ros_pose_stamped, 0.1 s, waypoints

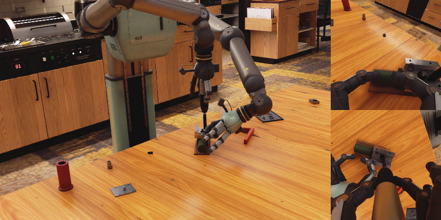R 510 14 181, -5 0 -100, -96 27 4, 19, tips 0 -19 143, 23 77 145, 0 17 145, -23 78 145. L 577 -35 66, -51 -72 -48, -82 57 1, 16, tips 0 18 129, 23 -102 129, 0 -16 130, -23 -102 129. Base. Camera 1766 -872 660, -82 47 -32, 51 86 -6
right_pose: {position: {x: 0.5104, y: 0.0143, z: 0.1814}, orientation: {x: 0.605, y: -0.796, z: -0.014, w: 0.018}}
right_gripper: {position: 0.0188}
right_thumb: {thumb_x: 0.0000, thumb_y: -0.0194, thumb_z: 0.1434}
right_index: {index_x: 0.0230, index_y: 0.0775, index_z: 0.1451}
right_middle: {middle_x: 0.0000, middle_y: 0.0171, middle_z: 0.1451}
right_ring: {ring_x: -0.0230, ring_y: 0.0777, ring_z: 0.1452}
left_pose: {position: {x: 0.5767, y: -0.0354, z: 0.0659}, orientation: {x: 0.399, y: -0.761, z: 0.231, w: 0.456}}
left_gripper: {position: 0.0157}
left_thumb: {thumb_x: 0.0000, thumb_y: 0.0175, thumb_z: 0.1288}
left_index: {index_x: 0.0230, index_y: -0.1023, index_z: 0.1292}
left_middle: {middle_x: 0.0000, middle_y: -0.0159, middle_z: 0.1301}
left_ring: {ring_x: -0.0230, ring_y: -0.1023, ring_z: 0.1294}
base: {forward: 0.0000, left: 0.0000, turn_left: 0.000}

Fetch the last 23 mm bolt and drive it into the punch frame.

right_pose: {position: {x: 0.5097, y: 0.0134, z: 0.1739}, orientation: {x: 0.605, y: -0.796, z: -0.010, w: 0.019}}
right_gripper: {position: 0.0037}
right_thumb: {thumb_x: 0.0000, thumb_y: 0.0055, thumb_z: 0.1314}
right_index: {index_x: 0.0230, index_y: 0.0772, index_z: 0.1452}
right_middle: {middle_x: 0.0000, middle_y: -0.0210, middle_z: 0.1213}
right_ring: {ring_x: -0.0230, ring_y: 0.0783, ring_z: 0.1448}
left_pose: {position: {x: 0.5761, y: -0.0350, z: 0.0607}, orientation: {x: 0.397, y: -0.758, z: 0.242, w: 0.457}}
left_gripper: {position: 0.0176}
left_thumb: {thumb_x: 0.0000, thumb_y: 0.0194, thumb_z: 0.1301}
left_index: {index_x: 0.0230, index_y: -0.1015, index_z: 0.1303}
left_ring: {ring_x: -0.0230, ring_y: -0.1024, ring_z: 0.1293}
base: {forward: 0.0001, left: 0.0008, turn_left: 0.000}
